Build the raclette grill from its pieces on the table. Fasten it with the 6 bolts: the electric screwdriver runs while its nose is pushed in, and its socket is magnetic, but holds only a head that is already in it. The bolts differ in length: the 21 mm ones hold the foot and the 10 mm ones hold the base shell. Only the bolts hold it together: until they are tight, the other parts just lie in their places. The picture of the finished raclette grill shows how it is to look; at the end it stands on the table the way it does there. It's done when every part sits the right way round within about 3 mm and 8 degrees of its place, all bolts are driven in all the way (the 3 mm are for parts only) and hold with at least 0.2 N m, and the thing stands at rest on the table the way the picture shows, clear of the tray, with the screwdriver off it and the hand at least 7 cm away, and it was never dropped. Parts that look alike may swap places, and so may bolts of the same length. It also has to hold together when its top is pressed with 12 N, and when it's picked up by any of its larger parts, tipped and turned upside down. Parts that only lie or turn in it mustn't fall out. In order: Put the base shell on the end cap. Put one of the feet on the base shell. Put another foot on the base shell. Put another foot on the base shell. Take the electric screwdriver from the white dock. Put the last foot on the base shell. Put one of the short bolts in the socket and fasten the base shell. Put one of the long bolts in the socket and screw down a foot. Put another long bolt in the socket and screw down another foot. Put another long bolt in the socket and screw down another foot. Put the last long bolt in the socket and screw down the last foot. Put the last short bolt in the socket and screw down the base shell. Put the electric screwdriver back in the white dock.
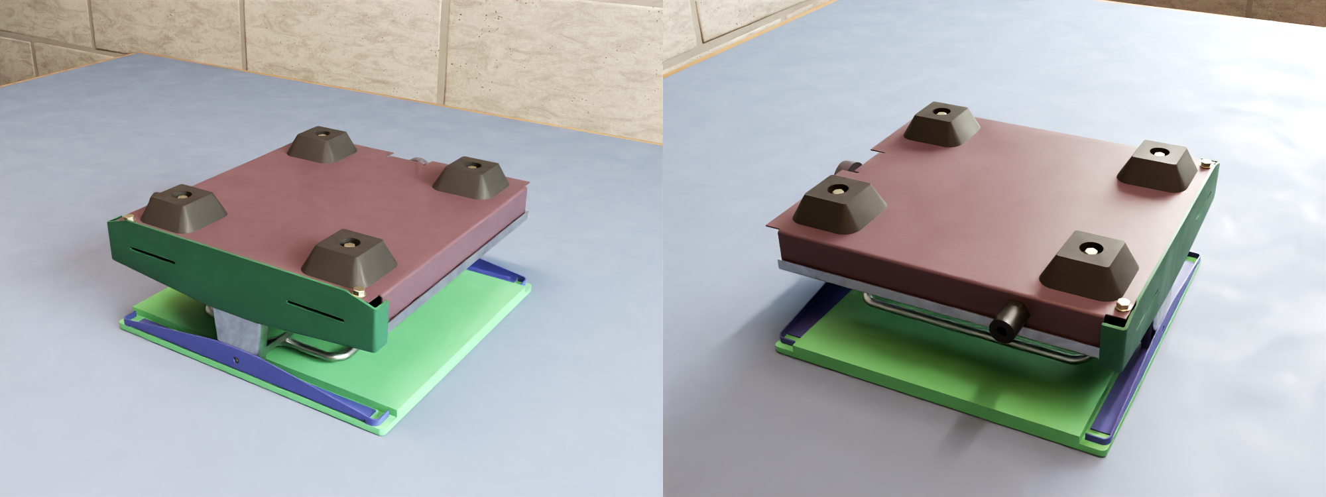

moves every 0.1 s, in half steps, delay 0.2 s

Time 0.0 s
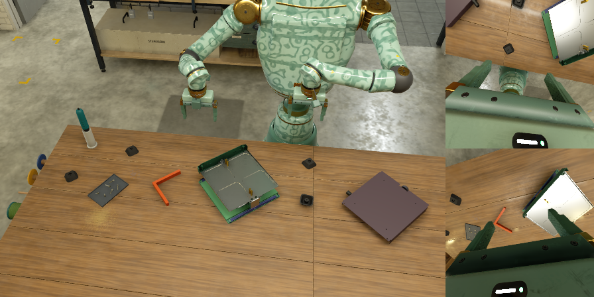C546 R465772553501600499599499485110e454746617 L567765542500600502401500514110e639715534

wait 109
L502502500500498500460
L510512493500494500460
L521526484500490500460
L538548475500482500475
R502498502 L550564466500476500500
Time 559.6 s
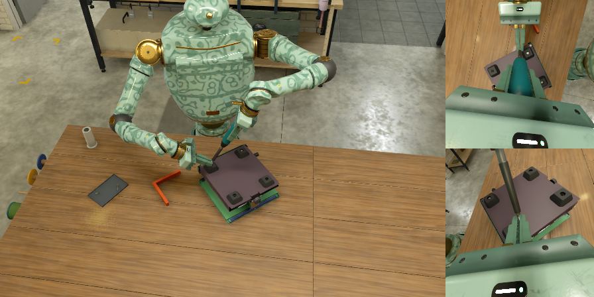C546 R477799519581558505507500400002e381786565 L494766520454589495512512599031e581723561

R494506500498500524500
R496504502497500538500
R496502502498498548500
R496500500497500544500
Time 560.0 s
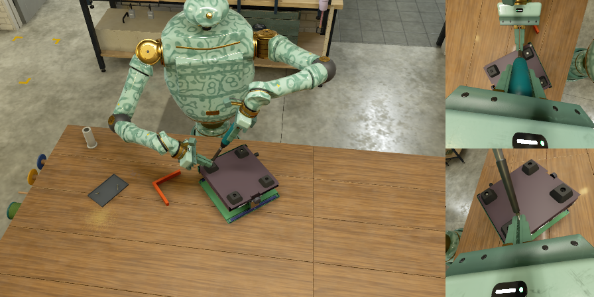C546 R476801519575566505507499400002e381784563 L494766520454589495512512599031e581723561

R496500500497500534500
R496500500497500520500
R498500500499500508500
R500500502500500502500
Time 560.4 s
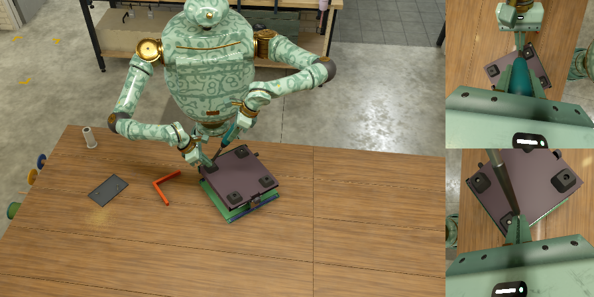C546 R476802519553585503507499400002e384774553 L494766520454589495512512599031e581723561

hold
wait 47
R500496500
R500494500498500502500
R500492500
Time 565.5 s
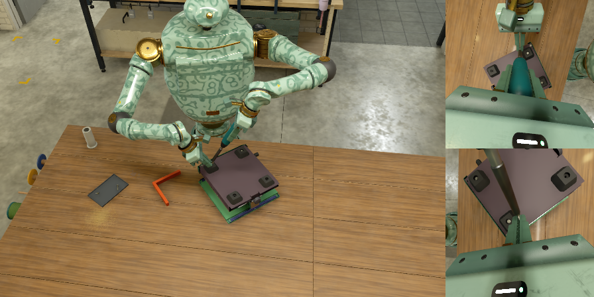C546 R476802519551586503507499400002e385773552 L494766520454589495512512599031e581723561

R500492502
R502492502
R502490502
R502490504
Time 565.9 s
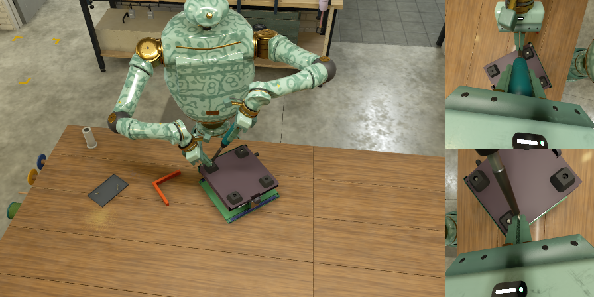C546 R476801519551586502507498400002e385772551 L494766520454589495512512599031e581723561

R500492502
R496492500 L498498502
R494492500
R496492500500500496500
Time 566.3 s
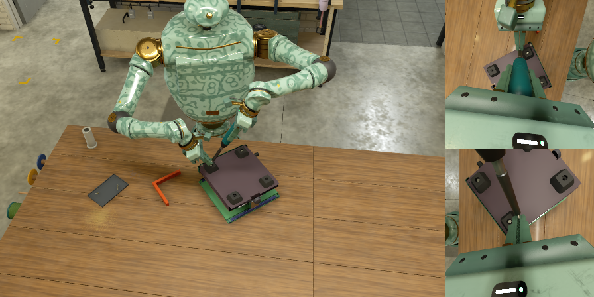C546 R476799519550586502507498400002e385771550 L494766520454589495512512599031e581723561

R500496502501500482500
R504500502502500468500
R504502502503500460500
R504502504503500460500e488554551
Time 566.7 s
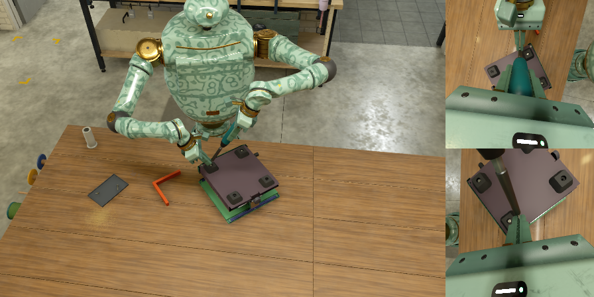C546 R475799519554584503507499400002e384772552 L494766520453588495511512599031e582723562

R506500504503500462500
R506498504501500466500 L502500502506492498500
R504498502501500480500 L502500502520464501500
L500502502534438501500
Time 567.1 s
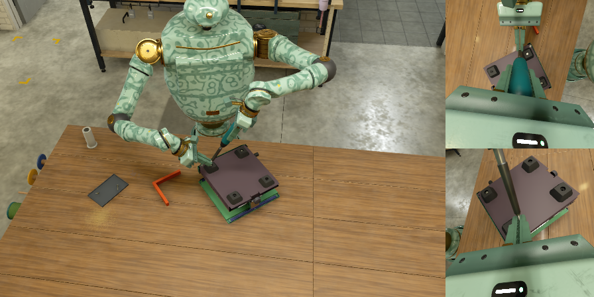C546 R476799519575565505507499400002e381783562 L494766520453588495512512599031e581723561

R500496500 L500500504538426501500
R500496500 L498500504540426499500
L498500504540426501500
L500500502540428501500e492464505
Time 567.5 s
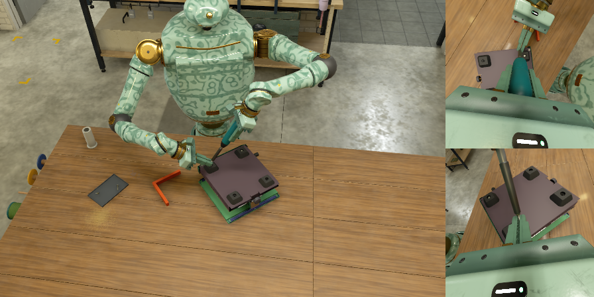C546 R477799519581559505507499400002e381786565 L494766520454588496474491596031e581719562

R500498502e500502500 L500498504536434501500
L500496504530446500500
L500500502516470499500
L500496500506490500500
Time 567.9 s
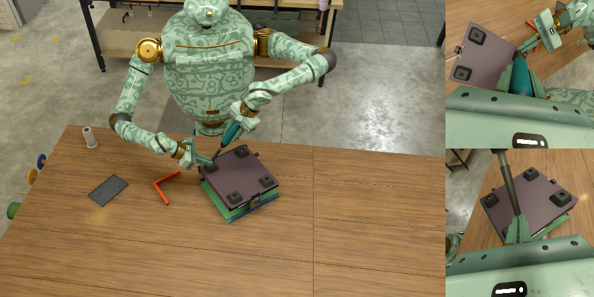C546 R477799519581558505507499400002e381785565 L494766521453588497431466564031e580713563

hold
hold
hold
hold
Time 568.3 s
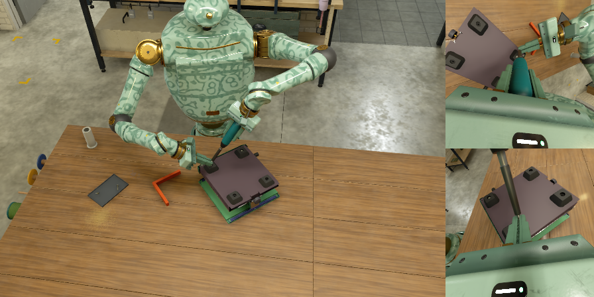C546 R477799519581559505507499400002e381786564 L494766521453588497423461551031e580712563

hold
hold
R500498500
hold
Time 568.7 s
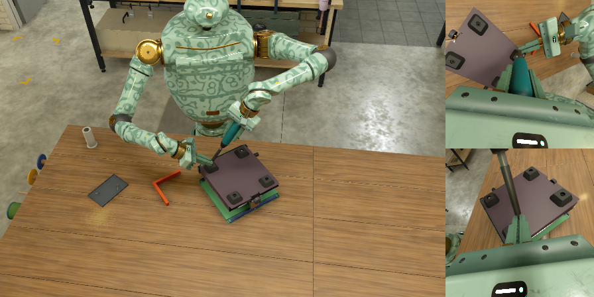C546 R477799519581559505507499400002e381786565 L494766521453588497423461551031e580712563

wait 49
R500500502500500500514
R500500502500500500512
hold
hold
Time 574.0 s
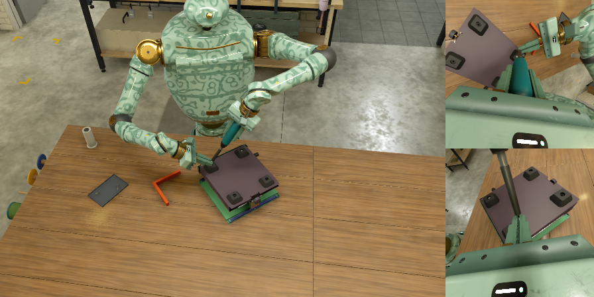C546 R477799519581559505507499400011e381786564 L494766521454589497423462551031e580712563

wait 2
R492496501
R472488500
R450484500498498502495
R430490499490494505500
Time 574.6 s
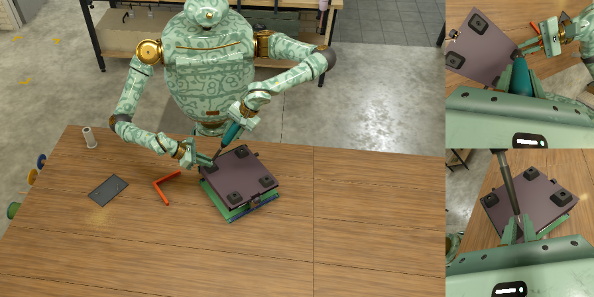C546 R477799519581559505507499400014e380786565 L494766521454589497423462551031e580712563

R416502502481486511500 L502496502
R406520505469474520500 L510492503
R400532505462466527500 L516490501498502498500
R396540504460462529500 L519492493498506496500
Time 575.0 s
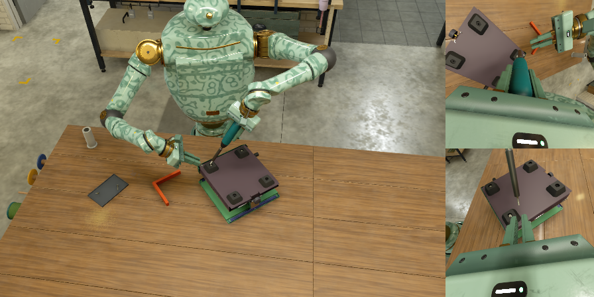C546 R463798519578562504512492401009e370781567 L494766521454589497423462551031e580712563

R394544504462458529500 L515494481495514490500
R394548506464456531500 L505498464491524483500
R392546506466454531500 L500502448486532477500e443486466
R390540508470452530500e466464527 L498504442486534475500
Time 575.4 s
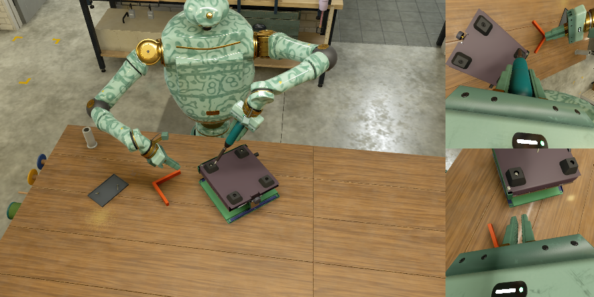C546 R441806520563578503541470414009e358771572 L498765519457590498425465556031e580712564

R388534508474452530500 L498502442488534475500
R390534508476452530500 L498504442490536475500
R390530506478450532500 L498500442492536475500
R388532506480448532500 L500500444494536474500
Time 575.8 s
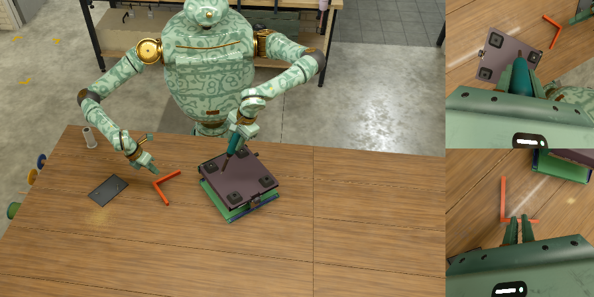C546 R417816522543590502574466442009e350762578 L498766507474596499436483575031e567710556

R396530506484450529500 L502500450494534476500
R418524504490460525500 L501500460497528480500
R440516502494468521500 L500502470497520486500
R450512502495472516500e494482500 L500504474497518488500
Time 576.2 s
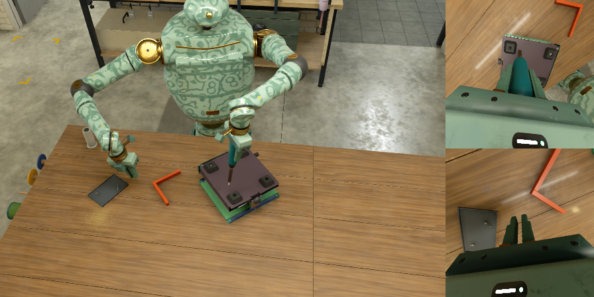C546 R393823522522597500595478478009e345755582 L498767495491600500457496590031e551712550

R456514501497474514500e493460490 L501504480499514490500
R462516501497478512500e497446482 L499506488
R466518501497484512500e500442478 L500510496
R470520504499484510500e506444473 L502510500
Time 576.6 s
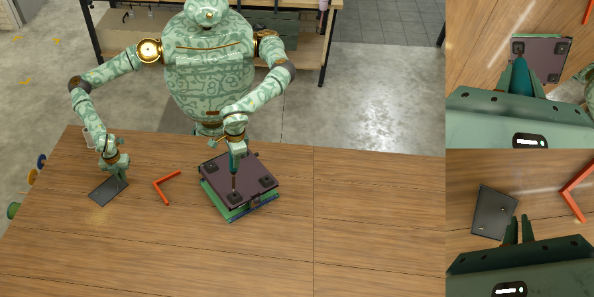C546 R381827523510600500600490500009e344750582 L498768489501600500469500595031e541715548

R470520504499486508500e508448471 L502510500
R476520504500492506500 L502508500
R488520505 L500508502
R498512504 L500500502
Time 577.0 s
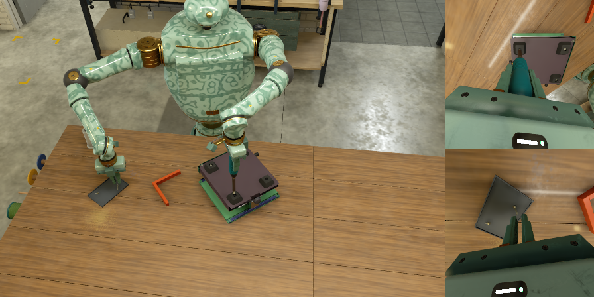C546 R374831522503600499599497513009e345738577 L498771488501600500469501595031e540716547

hold
hold
hold
hold
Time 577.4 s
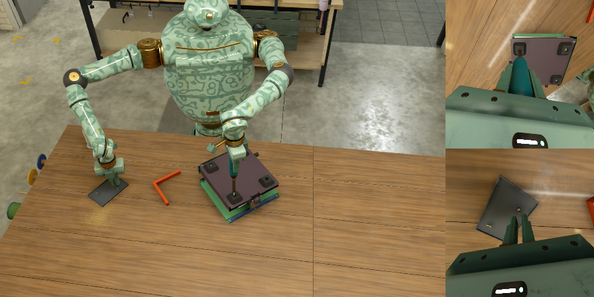C546 R373834523502600499599499514009e345738576 L498772489501600500469501595031e541717547

hold
hold
hold
hold
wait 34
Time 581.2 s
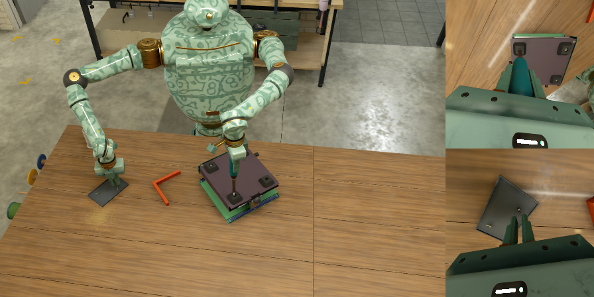C546 R373834523501600500599499514009e345738576 L498772488501600500469501595031e541717547

hold
hold
hold
hold
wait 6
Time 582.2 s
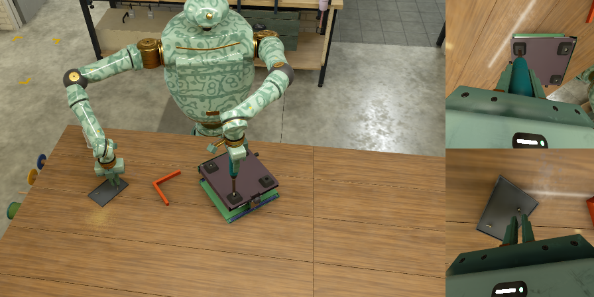C546 R373834523501600500599499514009e345738576 L498772488501600500469501595031e541717547

hold
L502498502
L502502502
L504506502
L504508502
L502508500e500498500
Re502496498 L500506500
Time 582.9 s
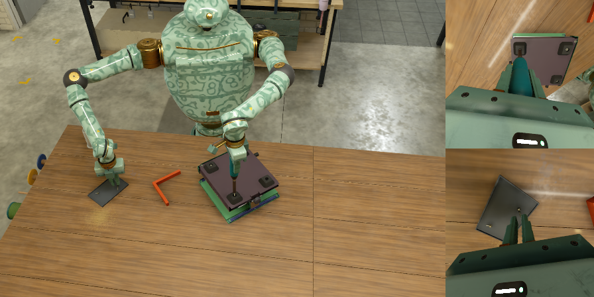C546 R373834523501600500599499514009e345738576 L499773488501600500469501595031e541718547

hold
hold
L500502502
hold
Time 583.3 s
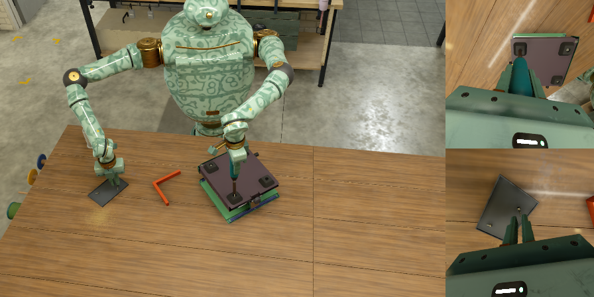C546 R373834523502600499599499514009e345737575 L499775488501600500470501595031e541717547

hold
hold
hold
hold
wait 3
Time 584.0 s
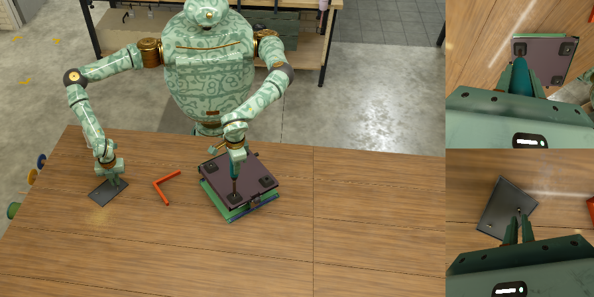C546 R373834523501600499599499514009e346738575 L499775488501600500469501595031e541717547

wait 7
L500500502
L500496502
L500494502
hold
hold
L500498502
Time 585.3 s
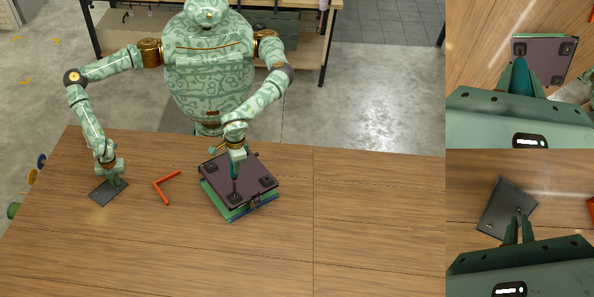C546 R373834523501600500599499514009e346738575 L499774488501600500469501595031e541717547

L500502502
L500502502
L500502502
hold
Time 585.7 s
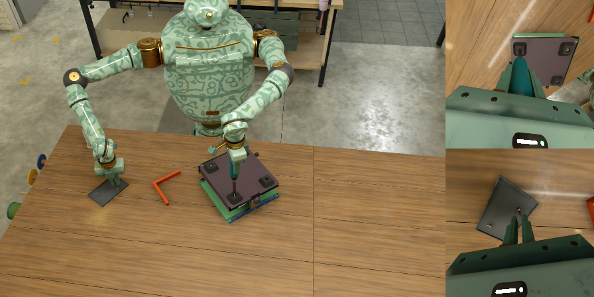C546 R373834523501600500599499514009e345738575 L499775488501600500469501595031e541717547

hold
hold
hold
hold
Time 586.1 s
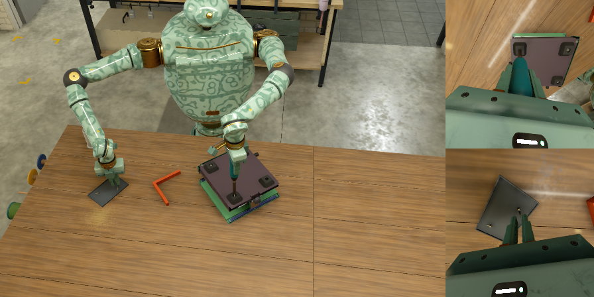C546 R373834523501600500599499514009e345738575 L499775489501600500469501595031e541717547

hold
hold
hold
hold
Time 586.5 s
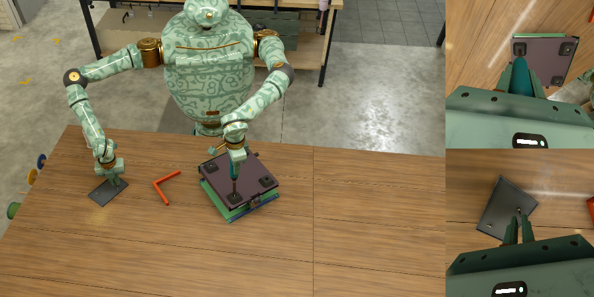C546 R373834523501600500599499514009e346738575 L499775488501600500469501595031e541717547

hold
hold
hold
hold
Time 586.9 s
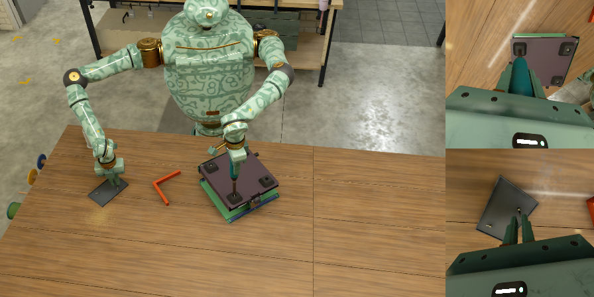C546 R373834523501600500599499514009e346738575 L499775488501600500469501595031e541717547

L502502502
L502506502
L502510502
L502510504
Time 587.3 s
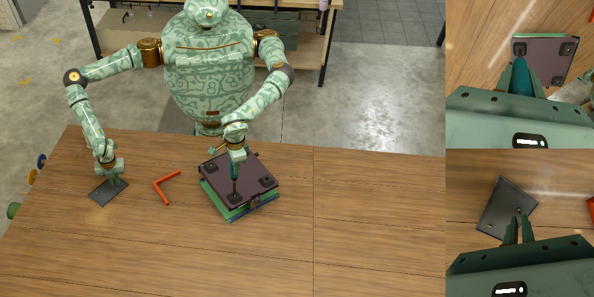C546 R373834523501600500599499514009e346738575 L499776489501600500469501595031e541717547

L502506502
L500502502
hold
hold
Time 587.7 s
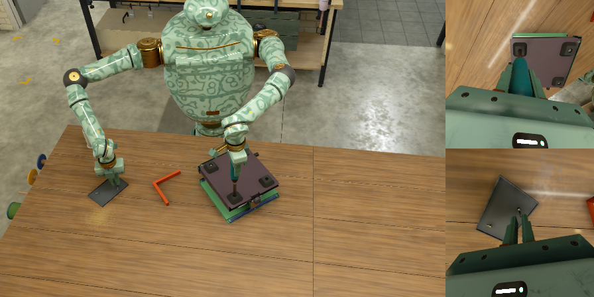C546 R373834523501600500599499514009e346738575 L499778489501600500469501595031e542718547

hold
hold
hold
hold
